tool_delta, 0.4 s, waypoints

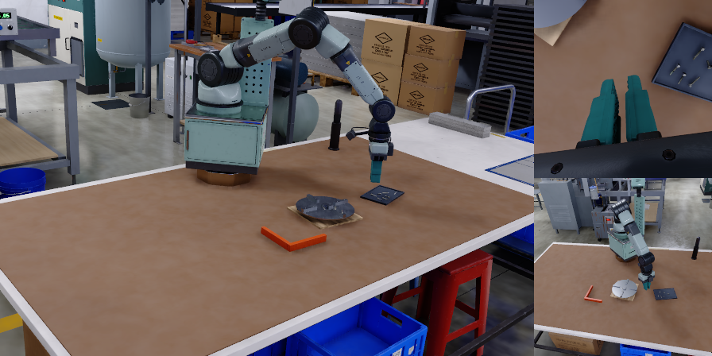R 386 631 1780, 4 100 0, 8 0 100, 12. Camera 739, 2 35 94, 100 -7 0

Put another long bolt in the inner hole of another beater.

R472543513505466525500
